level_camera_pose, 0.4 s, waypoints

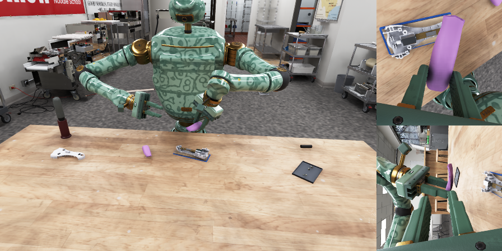R -118 383 879, 87 9 -49, -22 95 -21, 24. L 49 420 842, -31 91 28, -65 -41 63, 30. Base. Camera 1326, 0 45 89, 100 -1 0
R470596470587509451478595479024 L512605461469591528435459563030 B500500500

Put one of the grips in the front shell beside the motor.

R480597465577513437489599507024 L498599463460585534436447556028
